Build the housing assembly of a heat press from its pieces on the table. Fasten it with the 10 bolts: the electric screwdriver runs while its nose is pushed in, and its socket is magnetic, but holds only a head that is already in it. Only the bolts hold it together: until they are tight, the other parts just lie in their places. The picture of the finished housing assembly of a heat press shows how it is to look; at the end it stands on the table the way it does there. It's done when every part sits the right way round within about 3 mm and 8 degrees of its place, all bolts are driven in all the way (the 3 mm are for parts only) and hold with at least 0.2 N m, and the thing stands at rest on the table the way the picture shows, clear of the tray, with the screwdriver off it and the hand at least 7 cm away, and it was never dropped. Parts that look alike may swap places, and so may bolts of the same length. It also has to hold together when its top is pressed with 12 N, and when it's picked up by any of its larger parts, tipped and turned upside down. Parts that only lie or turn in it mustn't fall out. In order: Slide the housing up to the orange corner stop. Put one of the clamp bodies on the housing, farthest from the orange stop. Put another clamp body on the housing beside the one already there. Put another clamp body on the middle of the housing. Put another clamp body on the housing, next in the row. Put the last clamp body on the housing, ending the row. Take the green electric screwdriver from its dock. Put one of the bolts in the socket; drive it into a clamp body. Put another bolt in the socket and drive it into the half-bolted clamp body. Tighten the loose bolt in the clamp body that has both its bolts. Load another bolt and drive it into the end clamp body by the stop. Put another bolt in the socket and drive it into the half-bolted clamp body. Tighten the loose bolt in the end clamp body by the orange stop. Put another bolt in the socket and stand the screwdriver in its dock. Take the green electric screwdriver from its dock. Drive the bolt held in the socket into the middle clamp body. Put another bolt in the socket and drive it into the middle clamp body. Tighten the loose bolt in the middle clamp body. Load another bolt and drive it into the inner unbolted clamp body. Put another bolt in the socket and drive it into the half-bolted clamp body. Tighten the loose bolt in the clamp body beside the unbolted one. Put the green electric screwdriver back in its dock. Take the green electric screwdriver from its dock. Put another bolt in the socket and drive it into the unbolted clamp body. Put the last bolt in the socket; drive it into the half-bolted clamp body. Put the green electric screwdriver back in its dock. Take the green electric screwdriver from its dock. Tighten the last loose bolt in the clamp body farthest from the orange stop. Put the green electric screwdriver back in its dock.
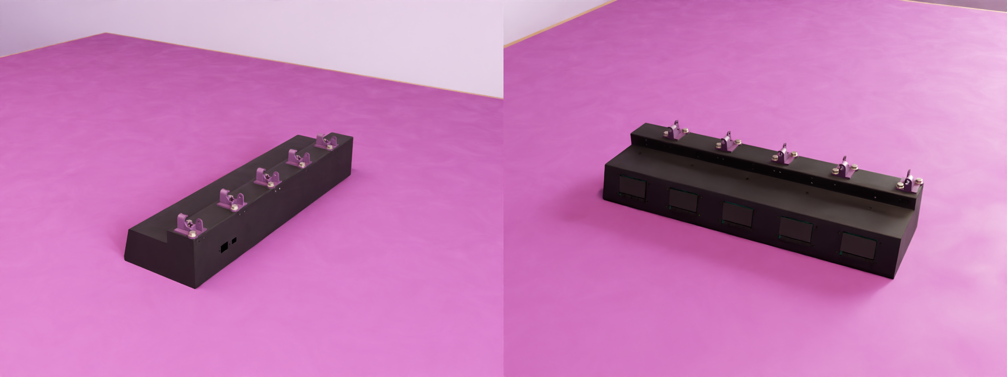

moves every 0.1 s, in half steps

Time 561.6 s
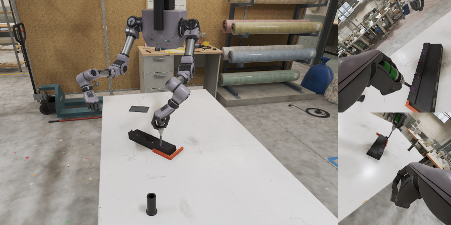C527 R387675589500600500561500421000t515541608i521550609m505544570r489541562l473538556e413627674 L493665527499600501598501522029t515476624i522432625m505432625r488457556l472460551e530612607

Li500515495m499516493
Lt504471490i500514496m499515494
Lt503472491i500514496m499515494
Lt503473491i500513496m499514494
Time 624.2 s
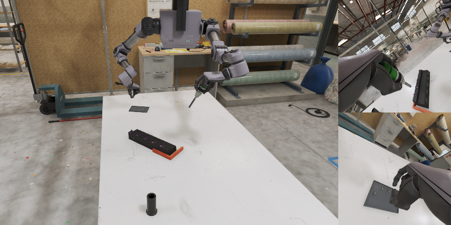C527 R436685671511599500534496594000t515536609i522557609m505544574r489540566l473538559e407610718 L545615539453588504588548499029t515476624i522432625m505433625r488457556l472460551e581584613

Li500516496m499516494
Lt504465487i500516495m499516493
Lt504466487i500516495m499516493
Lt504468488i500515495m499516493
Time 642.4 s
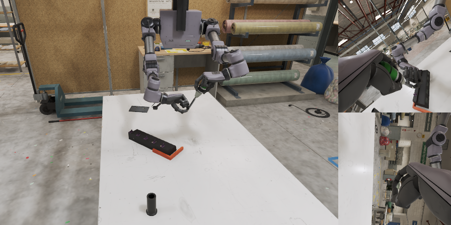C527 R530648540570551449567477570000t515540608i521551610m505544566r488541559l473539554e475613624 L545615539453588504588548499029t515476624i522432626m505432625r488457556l472460551e581584613

Li500513496m499514494
Lt503470490i500514496m499514494
Lt503468489i500515496m499515494
Li500515496m499515494
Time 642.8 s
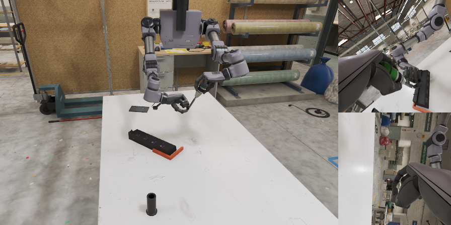C527 R530648540570551449567477570000t515540608i521551610m505544566r488541559l473539554e475613624 L545615539453588504588548499029t514476624i522432625m505432625r488457556l472460551e581584613

Lt503469489i500515496m499515494
Lt504470490i500514496m499515494
Lt504471490i500514496m499514494
Li500513496m499514494
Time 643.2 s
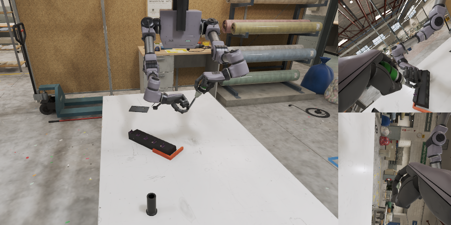C527 R530648540570551449567477570000t515540608i521551610m505544566r488541559l473539554e475613624 L545615539453588504588548499029t515476624i522432626m505432625r488457556l472460551e581584613

Lt503472491i500513496m499514495
Lt503469489i500515496m499515494
Lt504467488i500515495
Li500515495m499516493
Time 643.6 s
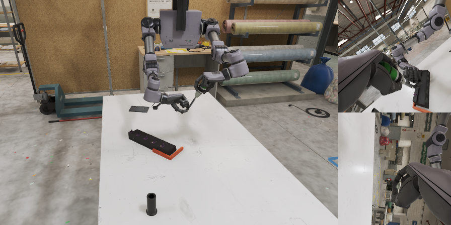C527 R530648540570551449567477570000t515540608i521551610m505544566r488541559l473539554e475613624 L545615539453588504588548499029t515476624i522432625m505432625r488457556l472460551e581584613

Li500515495m499516493
Lt503468489i500515496m499515494
Li500515496m499515494
Li500515496m499515494
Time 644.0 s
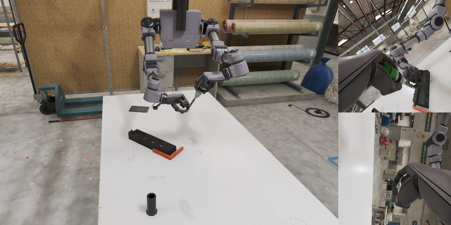C527 R530648540570551449567477570000t515540608i521551610m505544566r488541559l473539554e475613624 L545615539453588504588548499029t514476624i522432625m505432625r488457556l472460551e581584613

Li500515496m499515494
Lt504469489i500515496m499515494
Li500514496m499515494
Lt504470490i500514496m499515494
Li500514496m499514494
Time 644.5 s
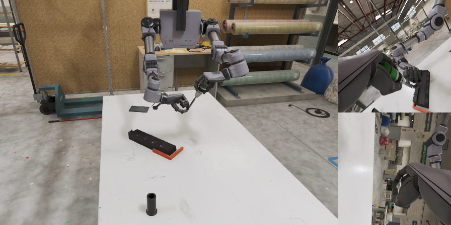C527 R530648540570551449567477570000t515540608i521551610m505544566r488541559l473539554e475613624 L545615539453588504588548499029t515476624i522432625m505433625r488457556l472460551e581584613

Li500514496m499514494
Li500514496m499514494
Li500514496m499514495
Li500514496m499514495
Li500514496m499514494
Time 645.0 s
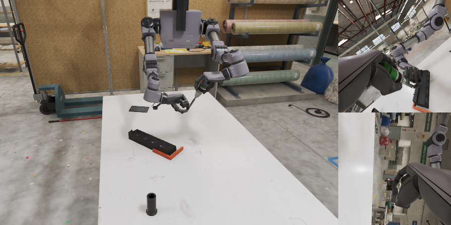C527 R530648540570551449567477570000t515540608i521551610m505544566r488541559l473539554e475613624 L545615539453588504588548499029t515476624i522432625m505432626r488457556l472460551e581584613

Lt503470490i500514496m499514494
Li500514496m499514494
Li500514496m499514494
Li500514496m499514494
Li500514496m499514494
Li500514496m499514494
Li500514496m499514494
Li500514496m499514494
Li500514496m499514494
Li500514496m499514494
Li500514496m499514494
Li500514496m499514494
Li500514496m499514494
Li500514496m499514494
Li500514496m499514494
Li500514496m499514494
Li500514496m499514494
Li500514496m499514494
Li500514496m499514494
Li500514496m499514494
Li500514496m499514494
Li500514496m499514494
Li500514496m499514494
Li500514496m499514494
Li500514496m499514494
Rt502504499 Li500514496m499514494
Li500514496m499514494
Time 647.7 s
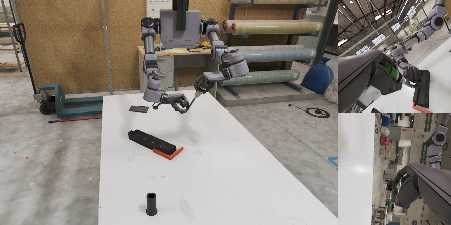C527 R530648540570551449567477570000t515540608i521551610m505544566r488541559l473539554e475613624 L545615539453588504588548499029t515476624i522432625m505433625r488457556l472460551e581584613

Li500514496m499514494
Ri500495496 Li500514496m499514494
Li500514496m499514494
R501496499 Li500514496m499514494
R501492496 Li500514496m499514495
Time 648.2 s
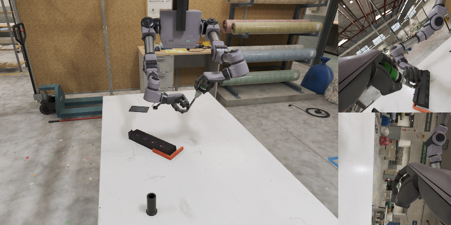C527 R530648540570551449567477570000t515541609i521551610m505544566r488541559l473539554e475613624 L545615539453588504588548499029t515476624i522432625m505433625r488457556l472460551e581584613

R501490493 Li500514496m499514495
R500488494 Li500514496m499514494
R501488496 Li500514496m499514494
R500490497 Li500514496m499514494
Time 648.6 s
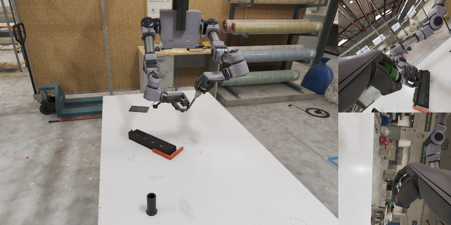C527 R530646539570551449567477570000t515541609i521551610m505544566r488541559l473539554e475612623 L545615539453588504588548499029t515476624i522432625m505432625r488457556l472460551e581584613

R501490499 Li500514496m499514494
Li500514496m499514494
R504498501 Li500514496m499514495
R504500501 Li500514496m499514495
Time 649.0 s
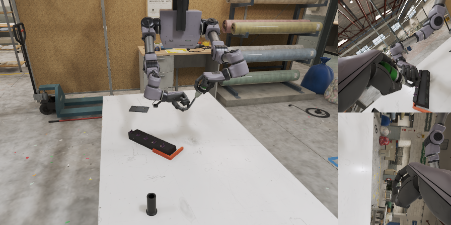C527 R531645539570551449567477570000t515541609i521551610m505544566r488541559l473539554e476612623 L545615539453588504588548499029t515476624i522432625m505432626r488457556l472460551e581584613

R504498501 Li500514496m499514495
R504496501 Li500514496m499514494
Li500513496m499514494
R503498500 Lt503471490i500513496m499514494
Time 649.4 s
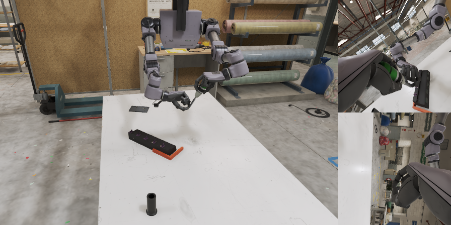C527 R531644539570551449567477570000t515541609i521551610m505544566r488541559l473539554e476612623 L545615539453588504588548499029t515476624i522432625m505432625r488457556l472460551e581584613

R503498500 Li500513496m499514494
R503496500 Lt503470489i500514496m499514494
R504496498 Lt504465487i500516495m499516493
R500498500 Lt504463486i500517495m499517493
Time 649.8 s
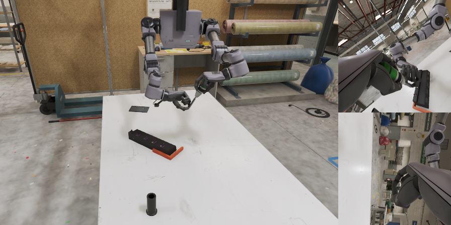C527 R532644539570551449567477570000t516540609i521551610m505544566r488541559l473539554e477612623 L546615539453588504588547499029t515476624i522432625m505433625r488457556l472460551e581584613

R499500499 Lt504463485i500518494
Li500518494m499518492
Li500517494
Li500517495
Li500517495
Lt505464486i500517495m499517493
Lt504466487i500516495m499516493
Lt504468489i500515496m499515494
R501500499 Lt504470489i500514496m499514494
R503500500 Lt504471490i500513496m499514494
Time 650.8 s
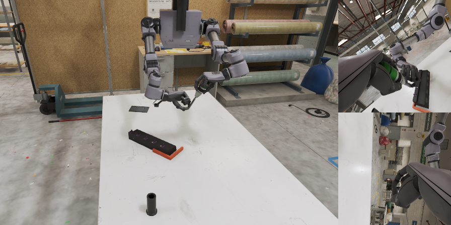C527 R532644539570551449567477570000t516541609i521551610m505544566r488541559l473539554e476612623 L545615539453588504588547499029t514476624i522432625m505432625r488457556l472460551e581584613

Li500513497m499514495
R501498501 Lt504470489i500514496m499515494
Lt504469489i500514496m499515494
R501496499 Li500515496m499516494
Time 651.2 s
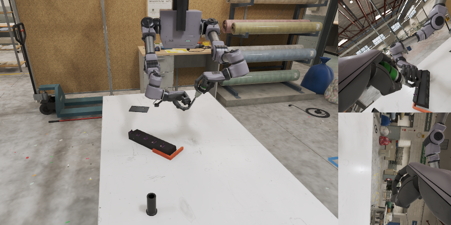C527 R532644539570551449567477570000t516540609i521551610m505544566r488541559l473539554e477612623 L545615539453588504588547499029t515476624i522432625m505432626r488457556l472460551e581584613

R503496500 Lt504466487i500517495m499517493
R503496500 Li500517495m499517493
R503496500 Li500517495m499517493
Li500517495m499517493
Li500517495m499517493
R500498500 L500498500i500517495m499517493
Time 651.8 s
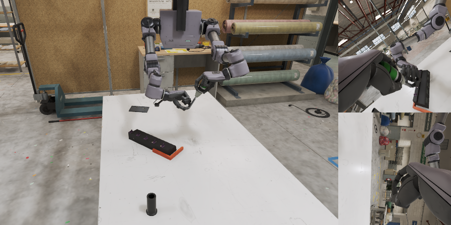C527 R532643539570551449567477570000t516540609i521551610m505544566r488541559l473539554e477613624 L546615539453588504588547499029t515476624i522432625m505432625r488457556l472460551e581583613

Li500517495m499517493
R499500499 Li500517495m499517493
Li500517495m499517493
Li500517495m499517493
Rt500504498 Li500517495m499517493
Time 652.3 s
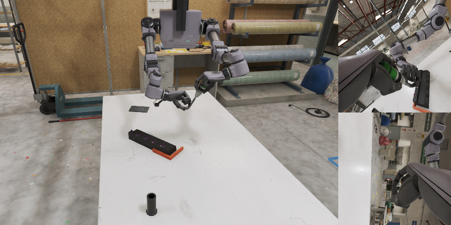C527 R532643539570551449567477570000t516540609i521552610m505544566r488541559l473539554e477612623 L546615539453588504588547499029t515476624i522432625m505432626r488457556l472460551e581584613

Li500517495m499517493
Li500517495m499517493
R501500499t501504498 Li500517495m499517493
Li500517495m499517493
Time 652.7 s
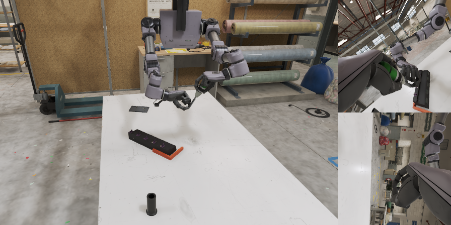C527 R532643539570551449567477570000t515540609i521551610m505544566r488541559l473539554e477612623 L546615539453588504588548499029t515476624i522432625m505432626r488457556l472460551e581584613

L500500497i500516495m499517493
Li500516495m499517493
Li500517495m499517493
L499500501500498500500i500517495m499517493
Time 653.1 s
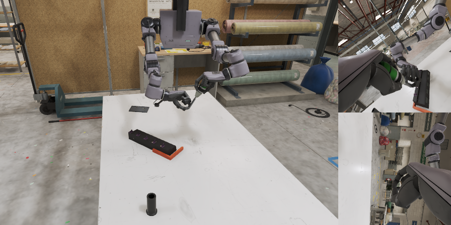C527 R532643539570551449567477570000t515540608i521551610m505544566r488541559l473539554e477612623 L546615539453588504588548499029t515476624i522432625m505432625r488457556l472460551e581583613

L499502501503496500500i500517495m499517493
L499502501503496500500i500517495m499517493
L497500500503496500500i500517495m499517493
L497500500503494500500i500517495m499517493
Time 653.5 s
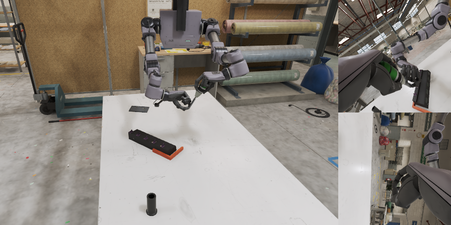C527 R532644539570551449567477570000t515540608i521551610m505544566r488541559l473539554e477612623 L545615539453588504588547502029t515476624i522432625m505432625r488457556l472460551e581586614

L497500497503492500500i500517495m499517493
L500500497504492501500i500517495m499517493
L500500497504492501500i500517495m499517493
Rt501505498r500501499l500501499 L501502499506490500500i500517495m499517493
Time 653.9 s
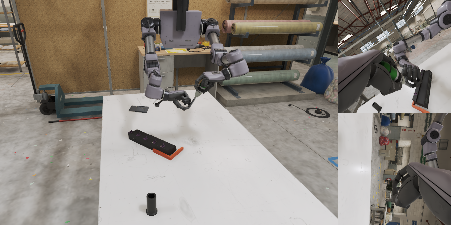C527 R532643539570551449567477570000t515540609i521551609m505544566r488541559l473539554e477612623 L545615539452588504588547509029t515476624i522432625m505432626r488457556l472460551e581589615

Rt501506497i499494496m500501498r500501498l500501498 L499504501506488500500i500517495m499517493
L499502501508484500500i500517495m499517493
Rm500501498r500501498 L497502500511482499500i500517495m499517493
Rm500500498l500501499 L497502500511478499500i500517495m499517493
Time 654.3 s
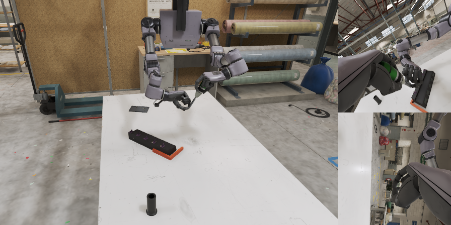C527 R532644539570551450567477570000t515540609i521551609m505545564r488542557l472540552e477612623 L545615539452588504586546521029t515476624i522432625m505432625r488457556l472460551e581595618

L497502500513472501500i500517495m499517493
Rm500500499 L499502501516468501500i500517495m499517493
Rl500500499 L500502500517468499500i500517495m499517493
L499500499517468499500i500517495m499517493
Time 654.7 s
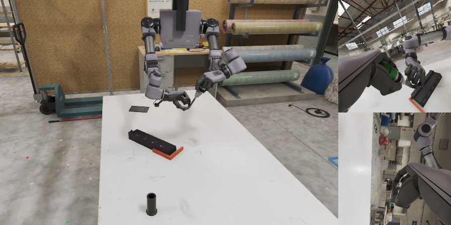C527 R532644539570551450567477570000t515540609i521551609m505545563r488543556l472540551e477612623 L545615539452588503579542545029t515476624i522432625m505432625r488457556l472460551e579604623

L497500500518468500500i500517495m499517493
L497502500518466500500i500517495m499517493
L499502501517466499500i500517495m499517493
L497502500517468499500i500517495m499517493
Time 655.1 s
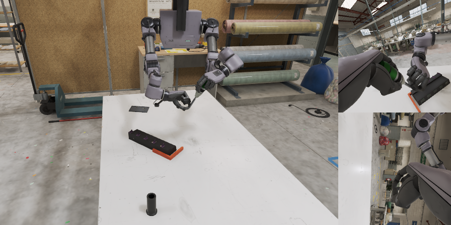C527 R532644539570551450567477570000t515540608i521551609m505545563r488543556l472540551e477612623 L545615539452587502565534568029t514476624i522432625m505432626r488457556l472460551e575610628

Rt502505498i500495497 L499502499517468499500i500517495
Rt501504498i500496497m500500501r500500501l500499501 L499500499517468499500i500517495
Rm500500502r500499502l500499502 L497500500515470498500i500516495
Rm500499503 L499502499514474499500i500516495
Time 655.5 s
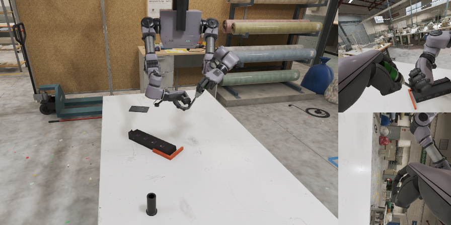C527 R532643539570551450567477570000t516540609i521551610m505545564r488543557l472540551e477612623 L545616539452588502547524585029t514476624i522432625m505432625r488457556l472460551e570613631

Rl500500502 L499500499511478499500i500517495
L499500499508486500500i500517495m499518492
Rr500500501 Li500517495m499518492
Li500517495m499518492
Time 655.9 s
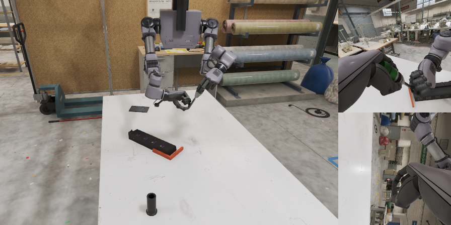C527 R532643539570551449567477570000t516540609i521551609m505544566r488542558l472540553e477612623 L545616539451587502537519591029t514476624i522432625m505432625r488457556l472460551e567613631

L500500500t505465487i500517495m499517493
Li500517495m499518493
Rt500505498 Li500517495m499518493
Lt505467488i500516495m499517493
Lt505468488i500515495m499516493
L500498500t504469489i500515496m499516494
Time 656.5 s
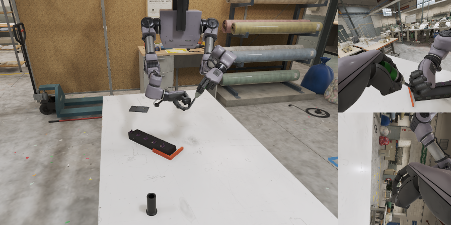C527 R532643539570551449567477570000t516540609i521551609m505544566r488542559l472540553e477612623 L545616539451587502538519591029t515476624i522432625m505432625r488457556l472460551e567613631

Li500515496m499516494
L501494499t504468489i500515496m499516494
L503494500i500515496m499516494
L501494499i500515496m499516493
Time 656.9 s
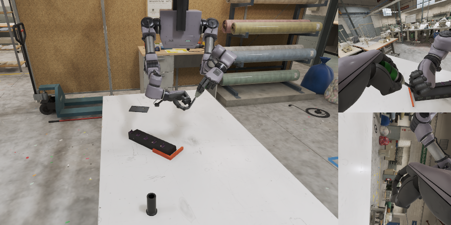C527 R532643539570551449567477570000t515540608i521551610m505544566r488542559l472540553e477612623 L545615539451587502538519591029t515476624i522432625m505432626r488457556l472460551e567613631

L501496499t504469490i500515496m499516494
Lt504470490i500515496m499515494
Li500514496m499515494
Lt504471490i500514496m499515494
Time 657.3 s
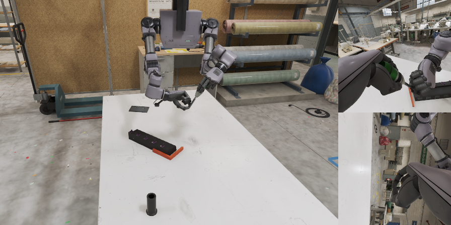C527 R532643539570551449567477570000t515540608i521551610m505544566r488542559l472540553e477612623 L545615539451587502538519591029t515476624i522432625m505432626r488457556l472460551e567613631

Li500514496m499514494
Li500513496m499514494
Lt504469490i500515496m499516494
Lt504467488i500516495m499516493
Li500516495m499517493
L500500500t504468488i500515495m499516493
Li500515495m499516493
L499500501t505467488i500515495m499516493
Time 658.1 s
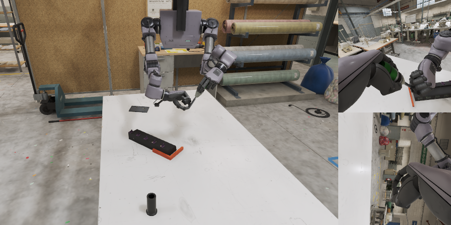C527 R532643539570551449567477570000t515541608i521551610m505544566r488542559l472540553e477612623 L545615539451587502538519591029t515476624i522432625m505432625r488457556l472460551e567613631

Lt505465487i500517495m499517493
L499498499499502499500t505464486i500517495m499518492
L497498497497504500500i500517495m499518492
L498498496497504500500t504465487i500517495m499517493
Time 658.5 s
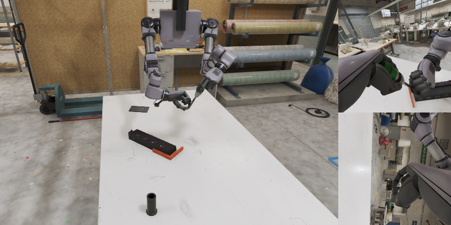C527 R532643539570551449568477570000t515540608i521551610m505544566r488542559l472540553e477612623 L545615539452588502539520590029t515476624i522432625m505432625r488457556l472460551e567613631

L500500497497504500500t504466487i500517495m499517493
L501500499497506500500i500516495m499517493
L503500500496508502500t504467488i500516495m499517493
L501500501494508500500t505466487i500517495m499517493
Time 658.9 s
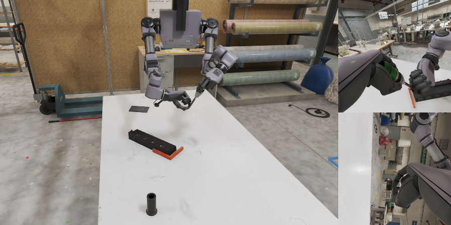C527 R532643539570551449567477570000t515540608i521551610m505544566r488542559l472540553e477612623 L545615539452588502544522587029t515476624i522432625m505432625r488457556l472460551e569612631

L501502501494510500500i500517495m499517493
L499502501494510500500i500516495m499517493
L499500501493514502500t504465486i500517495
L499502501492518500500i500517495m499518492
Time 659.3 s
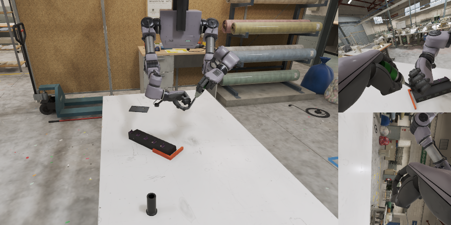C527 R532644539570551449567477570000t515540608i521551610m505544566r488542559l472540553e477612623 L545615539452587502552527581029t515476624i522432625m505432625r488457556l472460551e571612630

L499502499489522501500t504464486i500518495m499518492
L499500499486526501500i500518495m499518492
L500500500486528501500t504465487i500517495m499518493
L500500500485530502500t504466487i500516495m499517493
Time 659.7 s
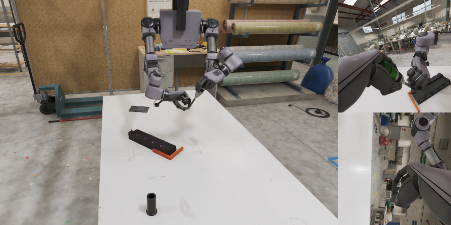C527 R532644539570551449567477570000t516540609i521551610m505544566r488542559l472540553e477612623 L545616539452588503566534567029t515476624i522432625m505432625r488457556l472460551e575610628

L500500500483532501500t504468489i500515496m499516494
L499500499483532501500t503469489i500515496m499515494
L499500499483532501500t503470490i500514496m499515494
L500500497483534501500t503471490i500514496m499515494
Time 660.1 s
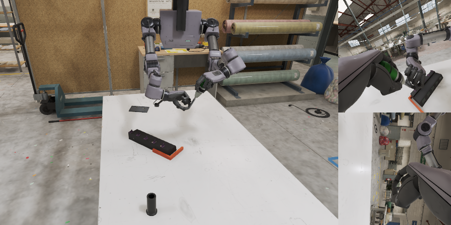C527 R532644539570551449568477570000t516540609i521551610m505544566r488542559l472540553e477612623 L545616539452588503580542543029t515476624i522432625m505432625r488457556l472460551e579604624

L500500497483532501500i500514496m499515494
L500500500483532501500i500514496m499514494
L499500501483532501500t503470490i500514496m499515494
Rt500505497r500500499 L500500500483530501500t504466487i500516495m499517493
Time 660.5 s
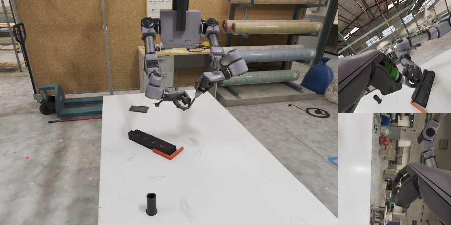C527 R532644539570551449568477570000t516540609i521551610m505544566r488542559l472540553e477612623 L545616539452588504587547517029t515476624i522432625m505432625r488457556l472460551e581595618

Rt500506497i499495497m500501499l500500499 L500500500486528501500t504465487i500517495m499517493
Rm500501498r500501498 L500502500487526499500i500517495m499517493
Rl500500498 L499500499490518499500i500517495m499517493
L499500499494508500500t504466487i500517495m499517493
